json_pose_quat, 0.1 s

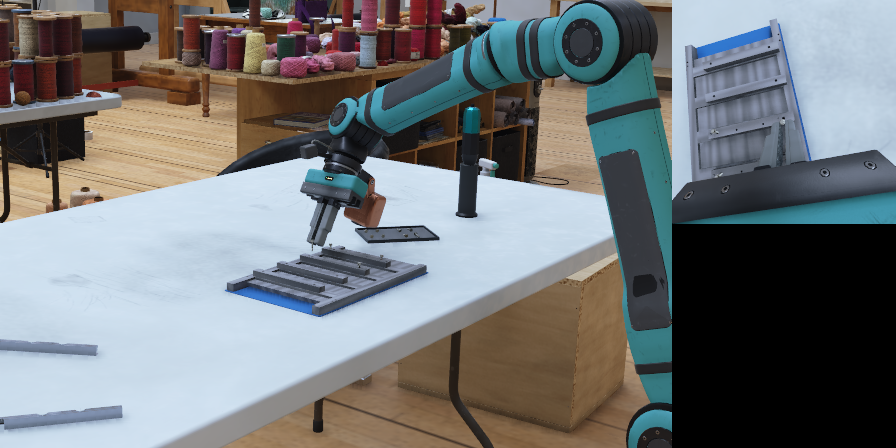R 763 -49 53, 2 51 -86, 100 -6 -1, 6. Base. Camera -322 1526 572, 54 -81 -25, -83 -56 2
{"arm": {"position": [0.763, -0.049, 0.053], "rotation": [0.186, -0.703, -0.659, -0.190], "gripper": 0.006}, "base": [0.000, 0.000, 0.000]}

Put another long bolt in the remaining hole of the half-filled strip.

{"arm": {"position": [0.763, -0.042, 0.049], "rotation": [0.185, -0.703, -0.659, -0.191], "gripper": 0.000}}
